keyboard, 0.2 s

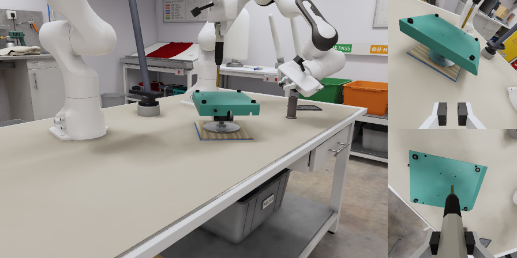R 95 -18 1212, 1 100 0, -28 1 96, 28. L 366 184 1299, -89 36 -26, -40 -39 83, 13. Camera 345, 0 28 96, 100 -2 0

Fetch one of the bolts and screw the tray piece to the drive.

R> a22 f4 w2 x28 L> d13 f3 w22 i7 q3 l3 x3
